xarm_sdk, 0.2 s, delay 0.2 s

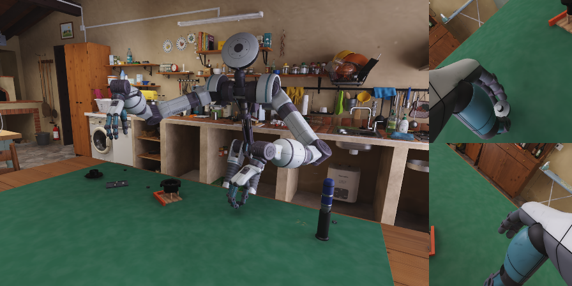R 831 -322 311, -6 7 -100, 93 36 -3, 95, tips 22 0 153, 34 115 154, 9 116 154. L 725 285 54, 1 -1 -100, -94 35 -1, 32, tips 22 -32 153, 34 -84 155, 9 -85 154. Base. Camera 1669 665 531, -86 -46 -21, -48 88 2
right.set_servo_cartesian([830.9, -322.2, 311.0, -178.5, -4.8, 111.1])
right.set_gripper_position(679)
right.move_thumb(21.7, 0.1, 153.4)
right.move_index(33.8, 114.9, 154.5)
right.move_middle(9.0, 116.1, 154.4)
left.set_servo_cartesian([725.1, 284.9, 53.9, -179.5, -0.3, -110.6])
left.set_gripper_position(231)
left.move_thumb(21.8, -31.8, 152.8)
left.move_index(34.0, -84.5, 154.6)
left.move_middle(9.2, -84.7, 154.1)
base.move(0.0, 0.0, 0.0)

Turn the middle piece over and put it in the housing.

right.set_servo_cartesian([838.7, -290.1, 325.4, -172.7, -18.6, 100.9])
right.set_gripper_position(450)
right.move_thumb(21.7, 17.2, 153.3)
right.move_index(33.8, 97.1, 154.5)
right.move_middle(9.0, 98.3, 154.4)
left.set_servo_cartesian([742.7, 254.2, 120.3, -173.3, -8.5, -113.7])
left.set_gripper_position(127)
left.move_thumb(23.1, -41.9, 150.7)
left.move_index(33.1, -78.4, 153.4)
left.move_middle(9.1, -80.6, 152.9)
base.move(-0.1, 0.0, 0.0)
